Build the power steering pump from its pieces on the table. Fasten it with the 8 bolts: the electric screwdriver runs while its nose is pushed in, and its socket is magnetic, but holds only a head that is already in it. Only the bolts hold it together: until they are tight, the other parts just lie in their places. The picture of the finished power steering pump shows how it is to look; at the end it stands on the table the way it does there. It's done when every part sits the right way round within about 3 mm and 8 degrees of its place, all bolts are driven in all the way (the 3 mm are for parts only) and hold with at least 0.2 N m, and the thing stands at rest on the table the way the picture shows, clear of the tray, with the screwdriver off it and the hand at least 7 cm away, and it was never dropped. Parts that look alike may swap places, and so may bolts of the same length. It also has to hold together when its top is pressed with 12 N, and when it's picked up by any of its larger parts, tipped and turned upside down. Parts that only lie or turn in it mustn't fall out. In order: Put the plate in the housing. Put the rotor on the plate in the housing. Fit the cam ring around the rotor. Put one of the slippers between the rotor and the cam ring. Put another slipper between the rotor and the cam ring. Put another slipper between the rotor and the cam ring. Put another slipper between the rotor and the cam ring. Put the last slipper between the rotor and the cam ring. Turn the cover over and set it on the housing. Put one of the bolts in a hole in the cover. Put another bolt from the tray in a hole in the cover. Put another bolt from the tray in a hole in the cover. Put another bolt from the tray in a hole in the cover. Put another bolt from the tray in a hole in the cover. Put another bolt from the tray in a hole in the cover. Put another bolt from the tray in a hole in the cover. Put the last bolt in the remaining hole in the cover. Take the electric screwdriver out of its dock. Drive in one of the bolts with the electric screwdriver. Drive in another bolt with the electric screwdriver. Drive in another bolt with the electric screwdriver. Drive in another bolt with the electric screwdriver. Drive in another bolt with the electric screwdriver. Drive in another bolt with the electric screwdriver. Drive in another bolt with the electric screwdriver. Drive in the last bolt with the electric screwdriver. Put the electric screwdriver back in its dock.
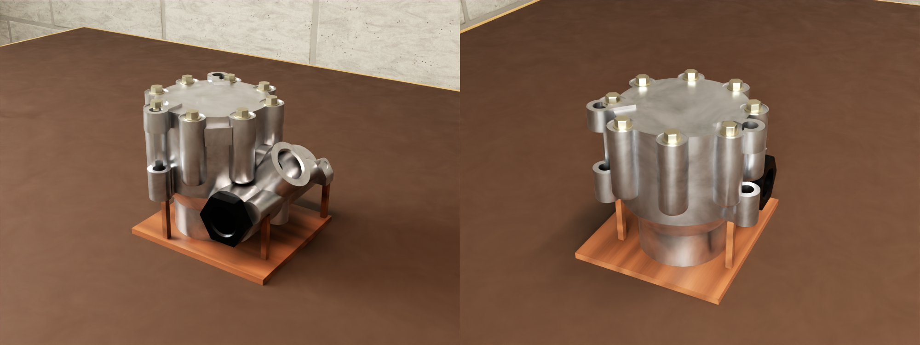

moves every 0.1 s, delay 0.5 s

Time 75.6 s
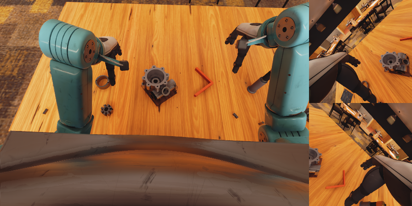C567 R565594332500600500504500600096t515488623i521606624m504606625e585598263 L469598323500600500496500400096t515512623i521394624m504394625e443605262 E503566

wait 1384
L500501502
L501502504e495499503
L502505509e490498506
L502508514e486497509
L503511519e483495512
L504512524e480492516
L505512524500500500500e480491517
L504511522e483491515
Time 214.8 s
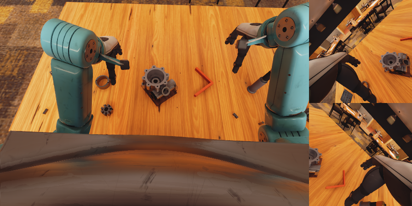C567 R565594332500600500504500600096t515488623i521606624m504606625e584598263 L470598324500600500496500400096t515512623i521394624m504394625e443605262 E503566

L503509517e487493511
L502506511e490494508
L501503506
L500501503
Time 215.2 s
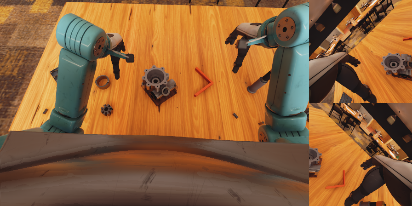C567 R565594332500600500504500600096t515488623i521606624m504606625e585598263 L471603333499600500496500400096t515512623i521394624m504394625e436603267 E503566

hold
hold
hold
hold
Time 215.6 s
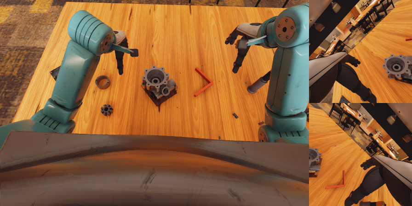C567 R565594332500600500504500600096t515488623i521606624m504606625e585598263 L472606339499600500496500400096t515512623i521394624m504394625e430600273 E503566

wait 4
R500502500 L500502500
R500508500e501507500 L500507500e503508500
R500516500e502515502 L500515500499500500500e506518499
R500522500e503523503 L500523500e507527500
R500527501e503528504 L500527501e507532500
R500531500e503532504 L500531500e507536500
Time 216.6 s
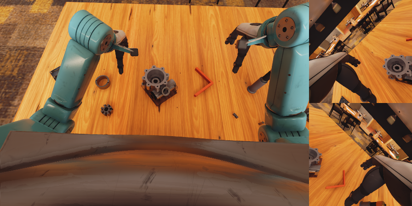C567 R565594332500600500504500600096t515488623i521606624m504606625e585598263 L472606340500600500496500400096t515512623i521394624m504394625e430600273 E503566

R500533500500500500500e503536506 L500533500e506540502
R500532500e504538509 L500533500e506542504
R500530500e505539512 L500530500e507543507
R501526500e506537514 L500525500e507542509
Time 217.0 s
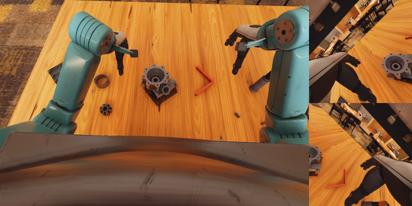C566 R565595333500600500505500600096t515488623i521606624m504606625e585599264 L472607341500600499496499400096t515512623i521394624m504394625e431601274 E503566

R501520499e507533516 L500519499e507538511
R500512499e507525515 L500512499e507531510
Re506516513 L500504500501500500500e507520508
hold
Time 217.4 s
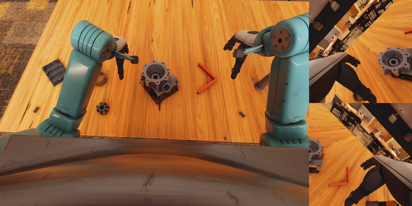C567 R565600330500600499504501600096t515488623i521606624m504606625e586602259 L473612337500600499496499400096t515512623i521394624m504394625e434605267 E503566

hold
hold
L500502499
hold
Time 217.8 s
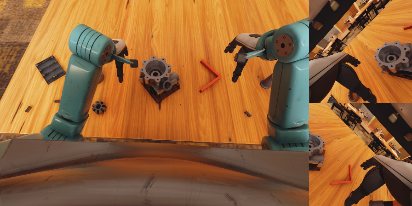C568 R563599325500600500505500600096t515488623i521606624m504606625e585602256 L471610333500600499496499400096t515512623i521394624m504394625e435606264 E503566

hold
hold
hold
hold
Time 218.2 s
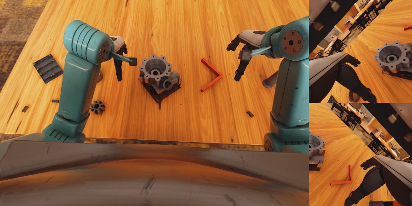C567 R564594327500600500505500600096t515488623i521606624m504606625e586599260 L471606334500600500496500400096t515512623i521394624m504394625e436604266 E503566

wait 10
Rm500499500
Ri498500500m500485500
Ri496500500m500453485
Ri495500500m501445465
Rm502458453
Ri498500500m502482464
hold
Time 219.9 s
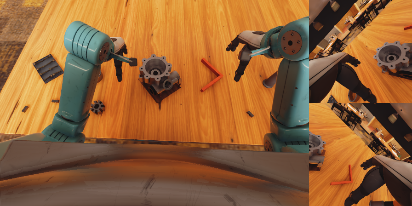C567 R564595327500600500505500600096t515488623i521606624m504605625e586599260 L471606334500600500496500400096t515512623i521394624m504394625e436604266 E503566

hold
hold
Rm500500499
hold
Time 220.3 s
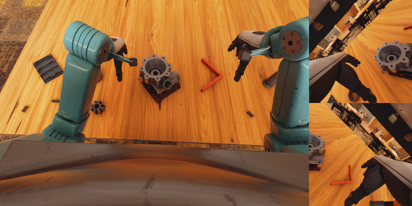C567 R564595327500600500505500600072t515488623i516604624m505546585e586599260 L471606334500600500496500400096t515512623i521394624m504394625e436604266 E503566

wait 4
R503500499t500505501i499495501 L498500502
R507501498500501500500t500511501i499489501 L494499504e492498504
R515504497t500512501i500488501 L488498508e484496508
R523506496500502500500t500513500i500487500 L482497513e477493512
R533508495500503500500t500512500i500487500 L475496518e470489515
R542509493500504500500t500513500i500487500 L469494523
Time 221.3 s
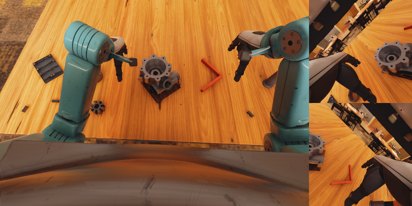C567 R564595327500600500505500600072t515488623i516605624m506544574e586599260 L471606334500600500496500400096t515512623i521394624m504394625e436604266 E503566

R548510492500504500500t500513500i500487500 L464493526
R552510491500505500500t500512500i500488500 L464493526
R553510491500505499500t500510500i500488500 L466494523
R552510490500505499500t500509500i500495500 L472495520
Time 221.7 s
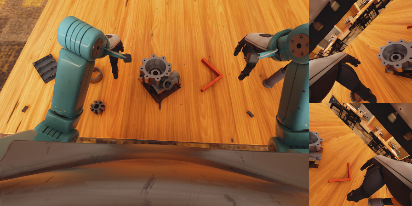C567 R570596326500600500506500600052t515501624i515592625m506544574e589600256 L467606337499600500496500400096t515512623i521394624m504394625e431602269 E503566

R552510490500505500500t500507500i500496500 L479496515
R553510491500505500500t500504499i500493499m500500499 L486497511
R553510491500505499500t501512497i502483496m500500497 L492499506
R553510490500505499500t501520494i503477493m500500497
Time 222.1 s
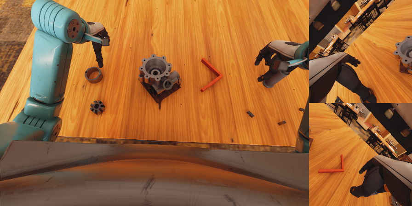C567 R589600322499600500512500599028t515516624i515575625m506544574e597599245 L453603347500600499496499400096t515512623i521394624m504394625e421598275 E503566

R552510490500504499500t501515496i502486495m500500497
R552510491500504499500t499492503i498513504m500500502e507494495
R552510491500505500500m500500502 L500500500
R552511491500505500500t499489503 L500500500500501500500
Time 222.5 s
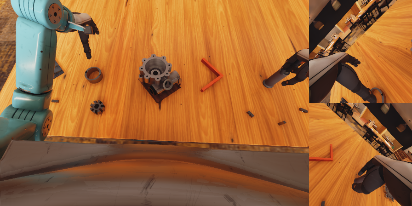C567 R611604318499600500519500598015t515525624i515568625m506544574e602597236 L443601354500600500496500400096t515512623i521394624m504394625e417594277 E503566

R552512491500505499500m500500502
R552512491500505499500i500502500m500500501
R552513491500505499500
R551515491500505499500
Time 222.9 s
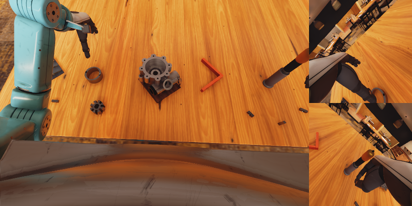C567 R633608314500600500525500597000t516537621i517553622m506544571e606594232 L443601355500600500496500400096t515512623i521394624m504394625e416594278 E503566

R549519492500505499500
R547522492500505499500
R543525493500505499500
R538526494500504499500
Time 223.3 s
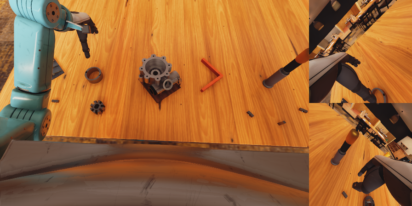C567 R655613310499600500532501595013t515527624i515567626m506544574e611590233 L443601355500600500495500400096t515512623i521394624m504394625e416594277 E503566

R529525496500503499500
R520522497500502499500
R513517499
R506511500500501499500
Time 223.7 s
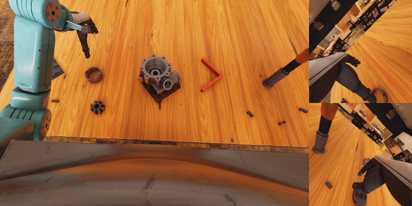C567 R676621307499600500538500592014t515527624i515567626m506544574e617584237 L443601355500600500495500400096t515512623i521394624m504394625e416594277 E503566

R502505500
hold
R500501500
hold
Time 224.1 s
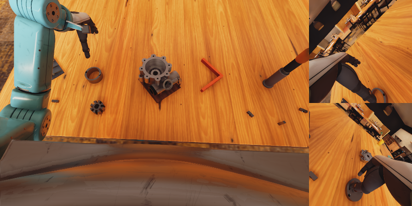C567 R689631304499600500543500590014t515527624i515567626m506544574e621578244 L443601355500600500495500400096t515512623i521394624m504394625e416594277 E503566

hold
hold
hold
hold
